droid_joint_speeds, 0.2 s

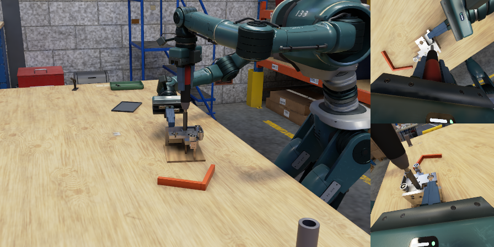R joints 50 14 -57 60 114 -58 99, 527 70 844, -6 93 -37, 100 6 0, 0. L joints 89 27 -82 91 -91 97 22, 484 91 972, 0 -1 -100, -67 -75 1, 31. Torso joints 369. Base. Camera 585 1378 1267, -7 -95 -31, -100 7 1

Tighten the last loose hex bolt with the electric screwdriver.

[0.00, 0.00, 0.00, 0.00, 0.00, 0.00, 0.00, 1.00, -0.01, 0.01, -0.01, 0.01, -0.01, -0.01, 0.01, 1.00, 0.000, 0.000, 0.000, 0.00]
